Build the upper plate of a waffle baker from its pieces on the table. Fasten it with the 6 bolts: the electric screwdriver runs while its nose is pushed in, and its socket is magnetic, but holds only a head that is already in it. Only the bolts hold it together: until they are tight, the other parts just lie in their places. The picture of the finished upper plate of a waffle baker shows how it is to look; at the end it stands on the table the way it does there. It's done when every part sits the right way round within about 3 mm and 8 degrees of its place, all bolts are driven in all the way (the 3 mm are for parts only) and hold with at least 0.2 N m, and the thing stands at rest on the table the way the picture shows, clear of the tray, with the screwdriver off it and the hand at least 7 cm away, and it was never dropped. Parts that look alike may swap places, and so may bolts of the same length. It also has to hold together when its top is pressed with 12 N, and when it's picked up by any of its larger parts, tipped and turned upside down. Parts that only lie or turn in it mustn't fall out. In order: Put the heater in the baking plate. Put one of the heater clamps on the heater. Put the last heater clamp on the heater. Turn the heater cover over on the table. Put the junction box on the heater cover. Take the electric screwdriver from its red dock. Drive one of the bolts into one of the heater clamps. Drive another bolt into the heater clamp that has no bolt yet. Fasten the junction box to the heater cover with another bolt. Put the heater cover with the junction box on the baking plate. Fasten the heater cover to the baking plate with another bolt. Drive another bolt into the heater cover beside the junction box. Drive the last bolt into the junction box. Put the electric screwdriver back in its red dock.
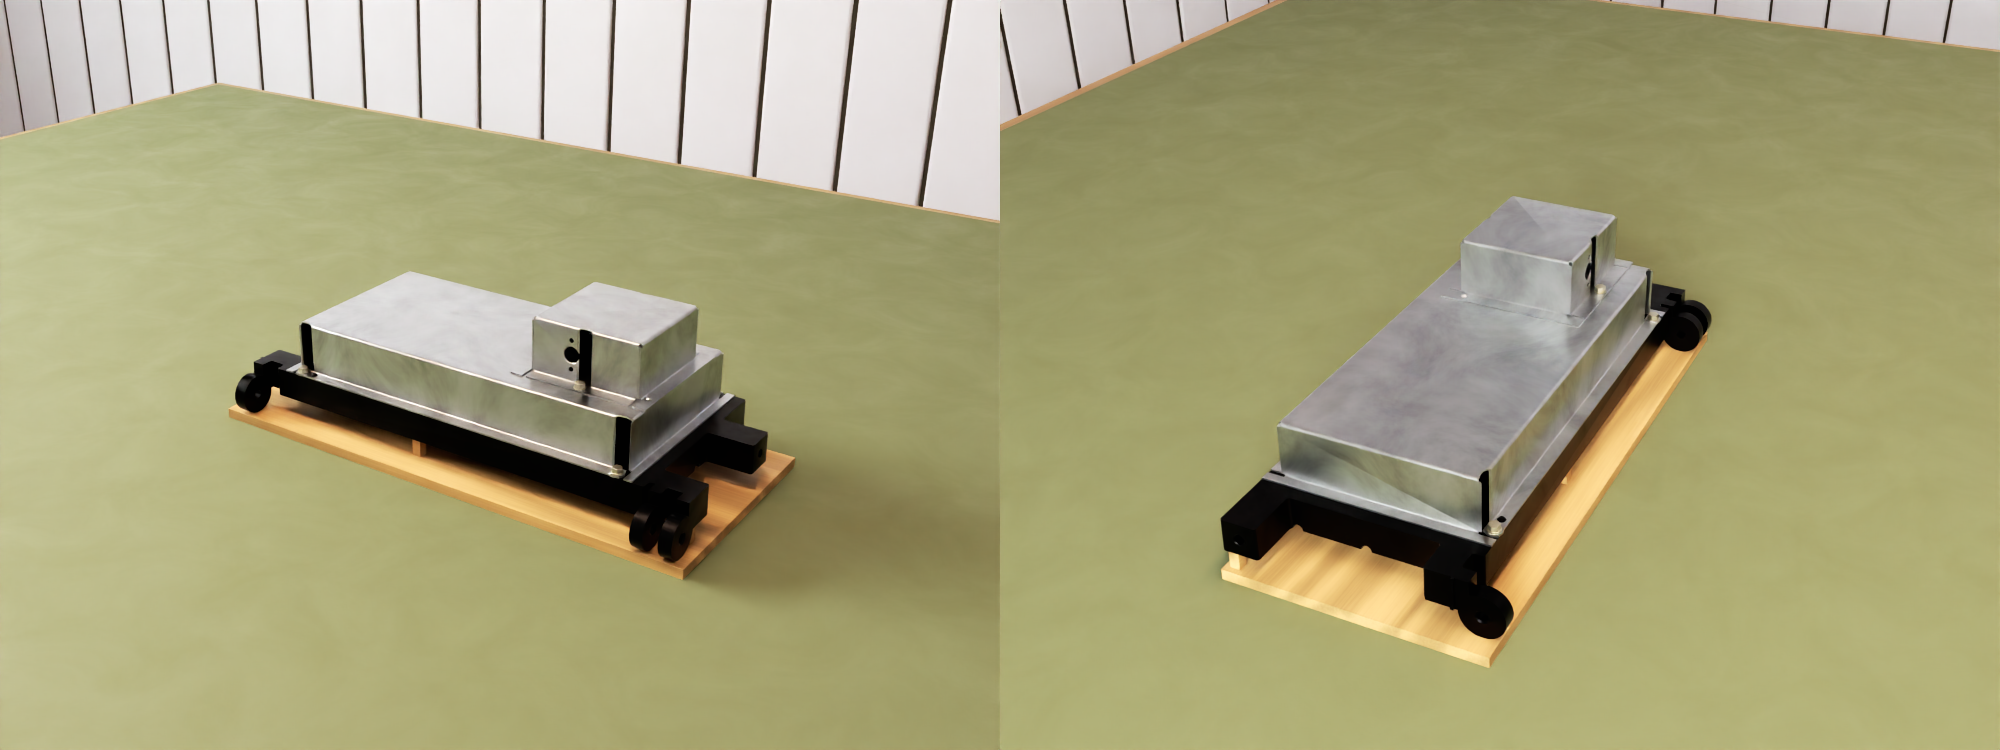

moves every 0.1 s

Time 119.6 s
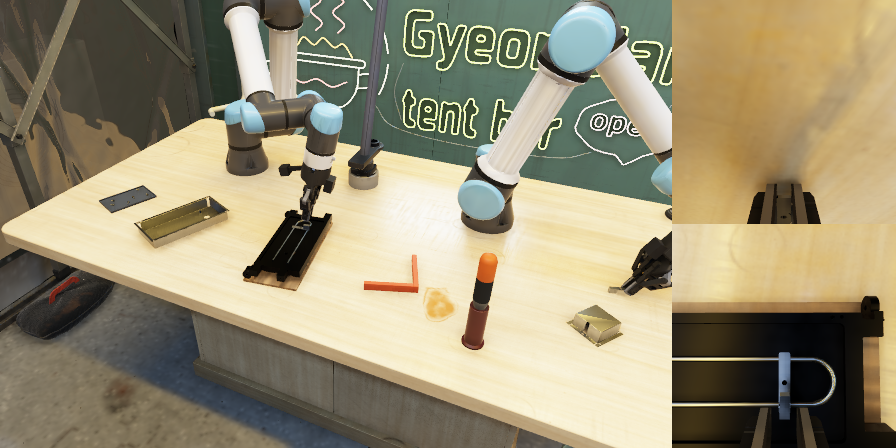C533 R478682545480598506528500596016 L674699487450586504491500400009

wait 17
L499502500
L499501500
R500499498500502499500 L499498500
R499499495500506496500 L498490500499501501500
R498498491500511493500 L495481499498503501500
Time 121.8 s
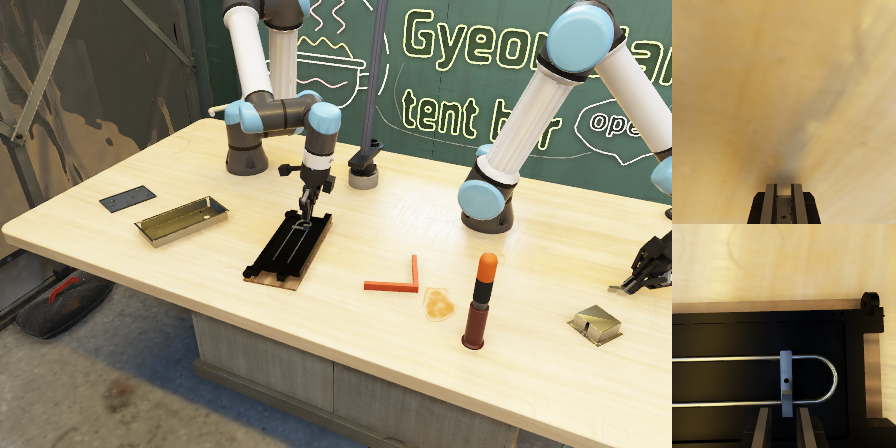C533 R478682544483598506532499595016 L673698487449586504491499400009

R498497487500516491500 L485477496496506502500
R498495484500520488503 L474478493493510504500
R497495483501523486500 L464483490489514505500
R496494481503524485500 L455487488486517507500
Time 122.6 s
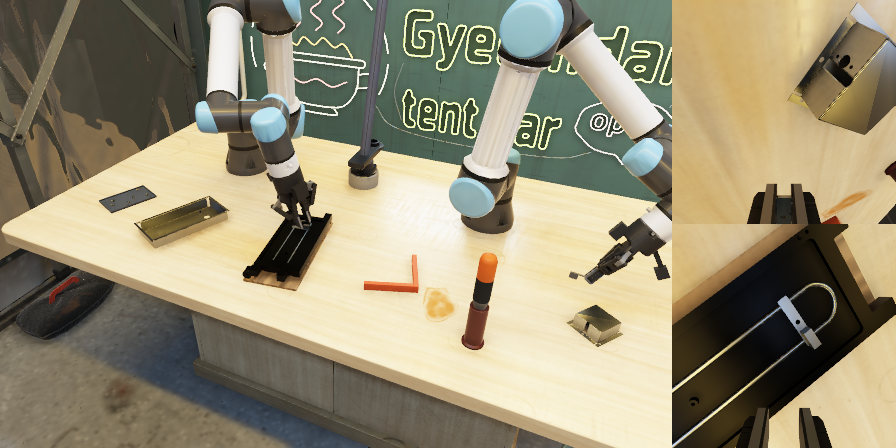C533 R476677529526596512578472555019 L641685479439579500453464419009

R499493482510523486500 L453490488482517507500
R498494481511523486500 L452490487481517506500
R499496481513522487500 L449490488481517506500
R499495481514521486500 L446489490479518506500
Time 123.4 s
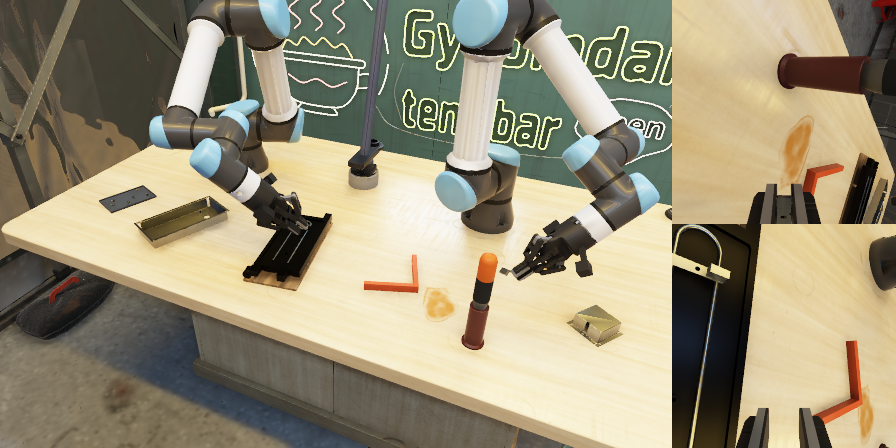C533 R475672512569571516573434482019 L595676472425566492435425489009

R497494483519516487500 L441490502474516505500
R497494483520515486500 L441490503474516505500
R497494482521514486500 L441488506473516505500
R497493481522513487500 L442487508473515505500
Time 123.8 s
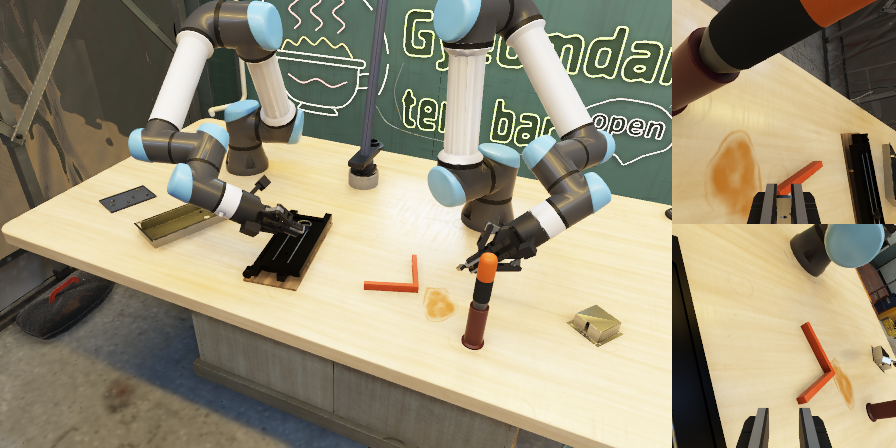C533 R473669505584551516551433447019 L569671474418557488443425535009

R498492481522512487500 L445486508474514504500
R498492482522510487500 L446486509474513504500
R497493482523509487500 L445487511473513504500
R498494483523507487500 L447489512474511504500
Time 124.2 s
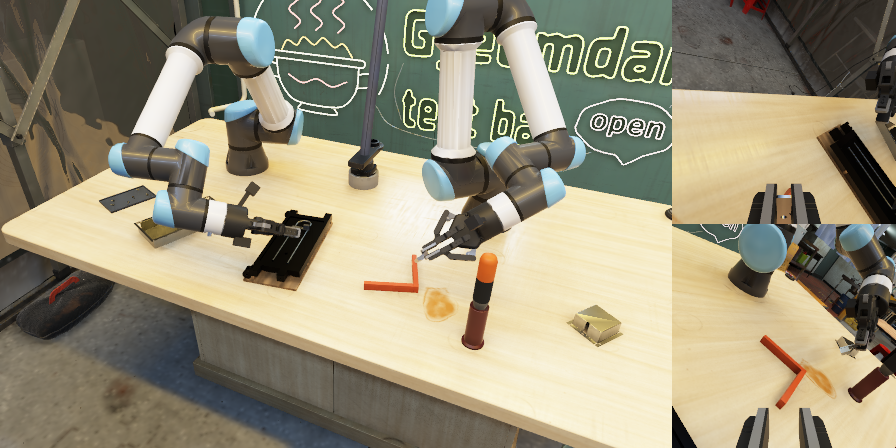C533 R472666497594529515529448419019 L545665478413548486457444571009

R500495483522505488500 L448490513474510504500
R502495485519504489500 L449491514474510504500
R503496491514503491500 L452492514476509504500
R504498496510501494500 L455493514478508505500
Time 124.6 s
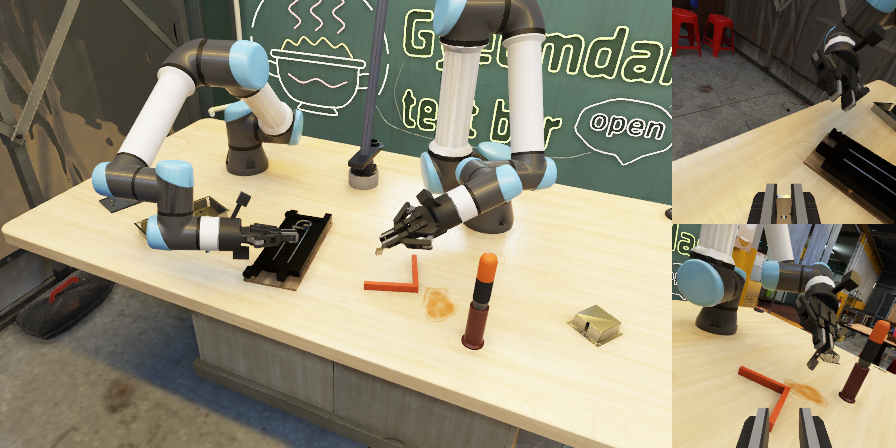C533 R472663490599511513516470406019 L523661484410540482471474592009

R504499498506500496500 L455493515477508505500
R503500500 L454492517476508504500
R502500500 L453492519476507503500
L456493518478506504500
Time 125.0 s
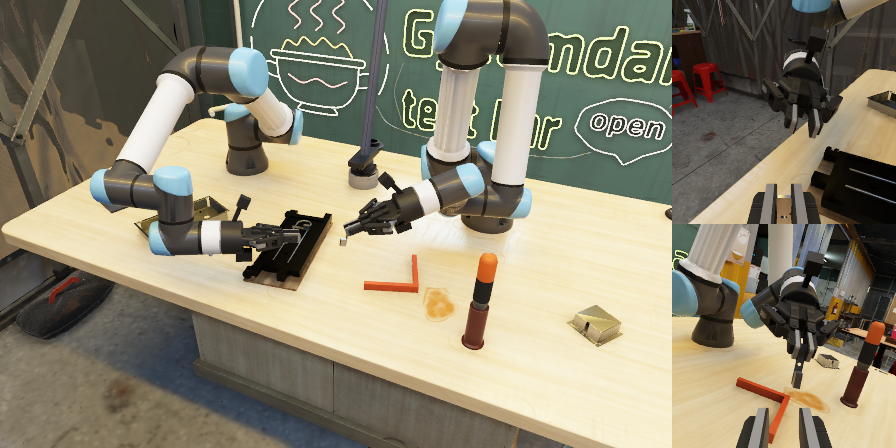C533 R474663490599507514515475404019 L503658491407531480482507598009

L467495513483504503500
L479497508488503502500
L491498503
hold
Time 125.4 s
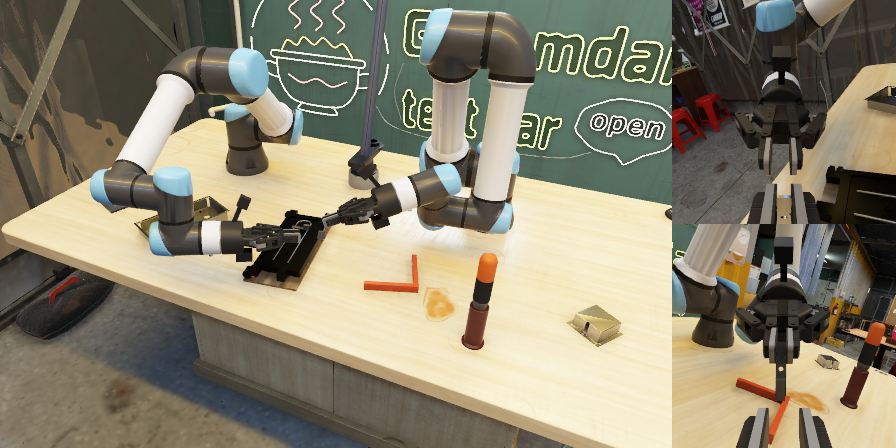C533 R474663490599506514515474405019 L493656495405525480486524596009

hold
L500500499
hold
L500500500499500500500
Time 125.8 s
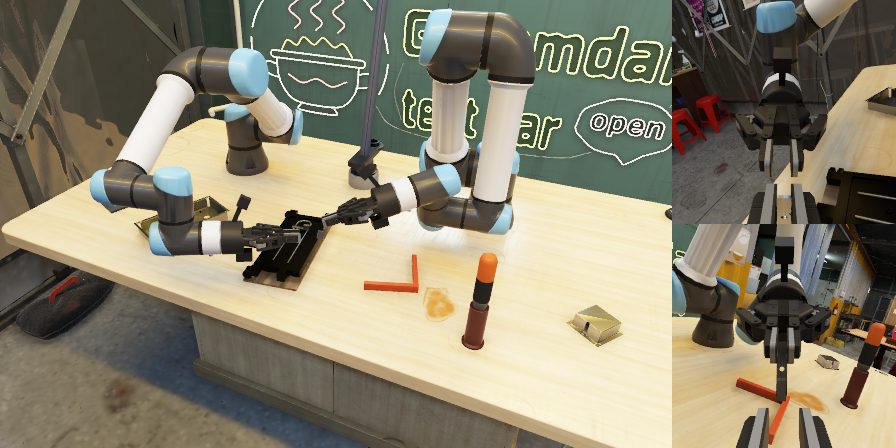C533 R474663490599506514515474405019 L493656495405525480486524596009

hold
hold
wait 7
R501500501
R504500501501500499500
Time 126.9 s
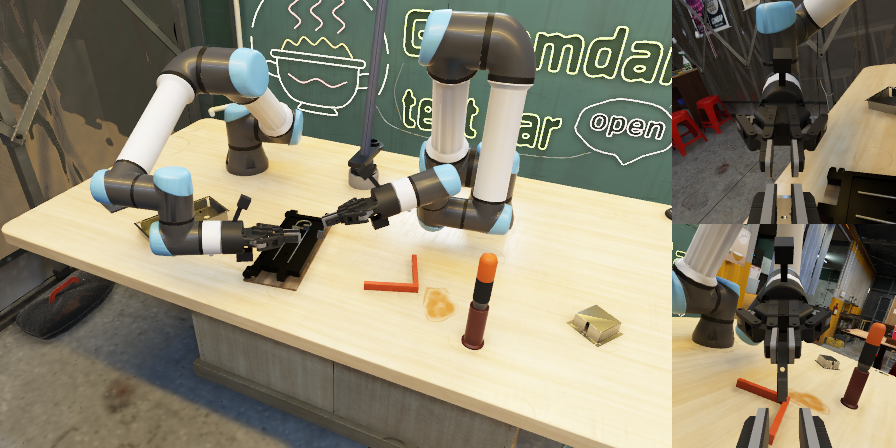C533 R474663490599506514515474405019 L493656495405525479486525596009

R509501502
R515502504501500499500
R519501504501500499500
R520501503501500498500
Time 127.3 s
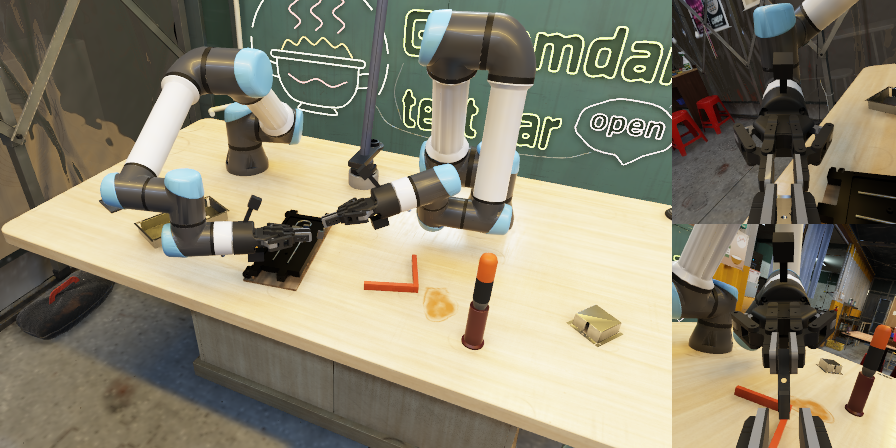C533 R480664491599505514515476404019 L493656495405525479486525596009

R517501502
R511502502
R505501501
R503500501 L500500500
